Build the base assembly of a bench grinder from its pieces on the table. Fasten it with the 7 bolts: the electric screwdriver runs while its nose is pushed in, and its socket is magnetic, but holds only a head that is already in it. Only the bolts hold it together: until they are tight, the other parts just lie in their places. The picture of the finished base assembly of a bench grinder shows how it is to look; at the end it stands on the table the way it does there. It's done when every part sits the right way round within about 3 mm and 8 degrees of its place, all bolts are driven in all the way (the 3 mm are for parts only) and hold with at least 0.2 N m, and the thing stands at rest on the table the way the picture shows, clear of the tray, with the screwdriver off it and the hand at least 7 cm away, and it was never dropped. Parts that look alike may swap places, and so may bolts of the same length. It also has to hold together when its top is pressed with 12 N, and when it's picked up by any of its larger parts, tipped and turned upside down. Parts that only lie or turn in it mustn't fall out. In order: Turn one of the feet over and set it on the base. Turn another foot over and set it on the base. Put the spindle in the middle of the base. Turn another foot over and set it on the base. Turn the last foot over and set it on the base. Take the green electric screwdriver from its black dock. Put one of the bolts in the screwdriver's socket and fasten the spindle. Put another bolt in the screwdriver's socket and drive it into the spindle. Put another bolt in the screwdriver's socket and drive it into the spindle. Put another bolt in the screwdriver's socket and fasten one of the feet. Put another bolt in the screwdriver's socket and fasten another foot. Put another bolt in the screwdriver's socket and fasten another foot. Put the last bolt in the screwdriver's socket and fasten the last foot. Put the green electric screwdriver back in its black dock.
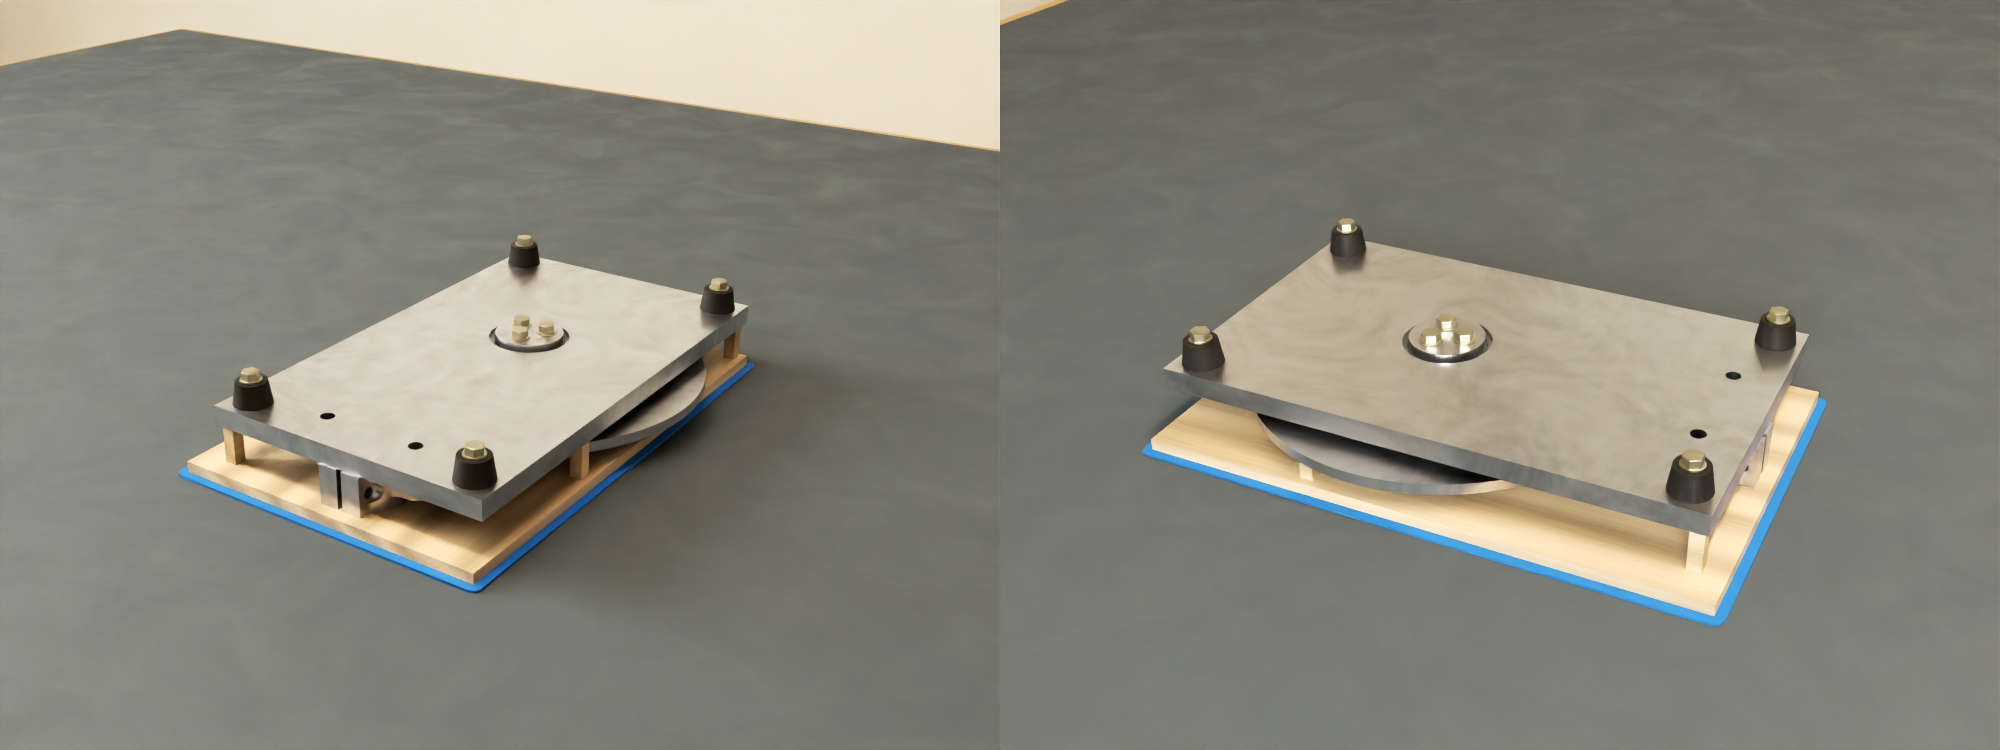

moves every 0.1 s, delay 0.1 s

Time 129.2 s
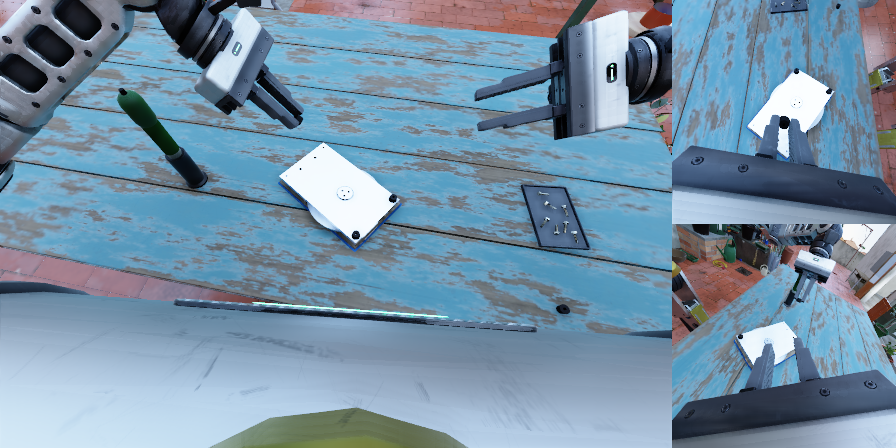C565 R547557315411544506476440577027e627538246 L483572328557582496468518407014e397550289 E504564

R540529473526479476500 L476547503506511535500
R538529470524476476500 L482542502504509528500
R537529467522474475500 L490534501503506519500
R536529464520472476500 L496524500501504510500
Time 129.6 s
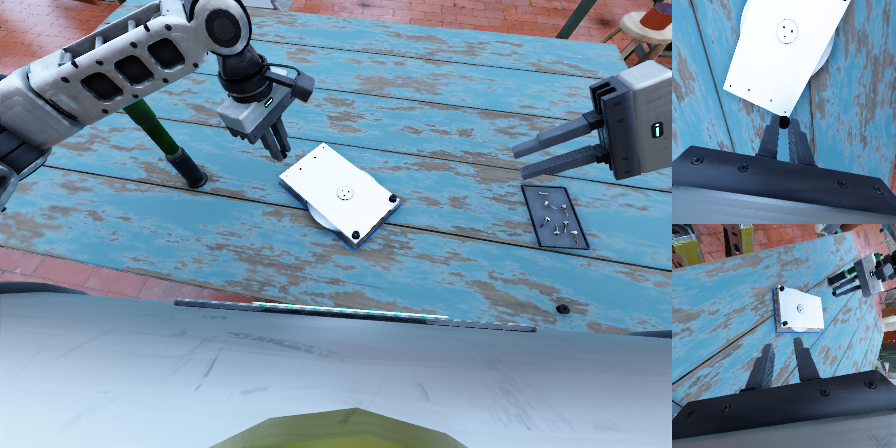C565 R567571302433574504430436530027e630523230 L473594329506600500446503416014e406550297 E504564

R535528463518471477500 L499514499
R533527462514471478500 L500506499500500500500
R530526461511470478500e492472477 L501501500
R528525460509471479500
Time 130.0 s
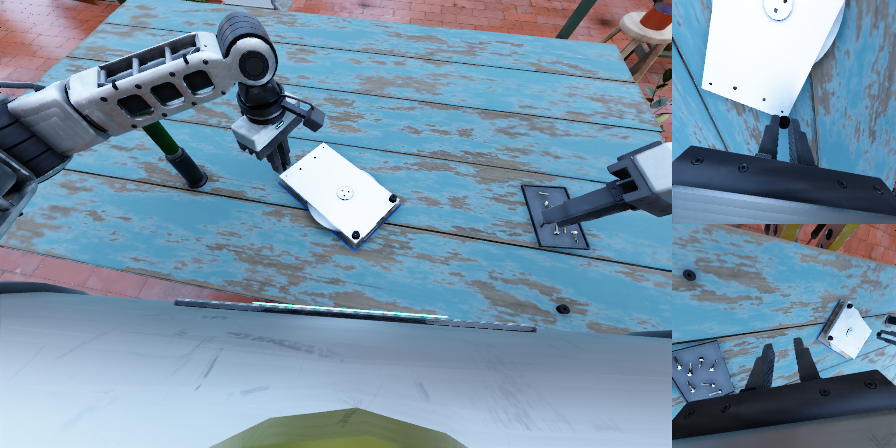C565 R582583285461592502409462481027e627508219 L472599329500600500444500417014e407551297 E504564

R528525460507472481500
R528525460504474483500
R527526461502477484500 L500500500
R521529469501481487500
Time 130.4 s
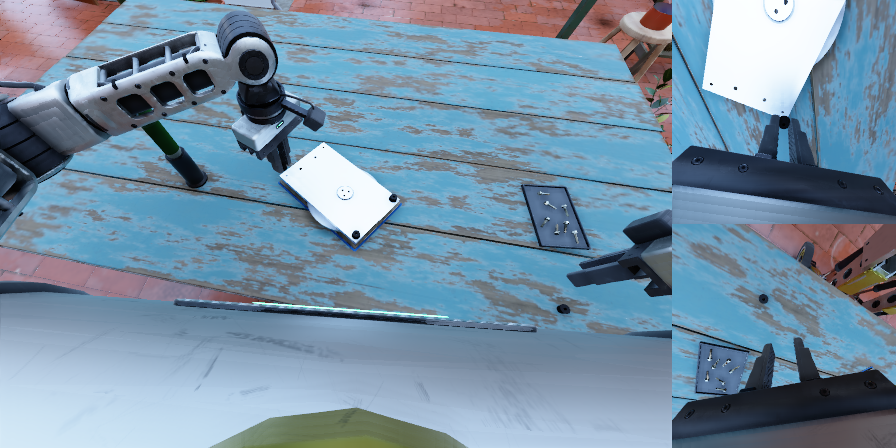C565 R593593270485599501417488446027e623499213 L472599329500600500444500417014e408551297 E504564

R512531480500485490500
R505526491500491494500
R502516498
R501507500
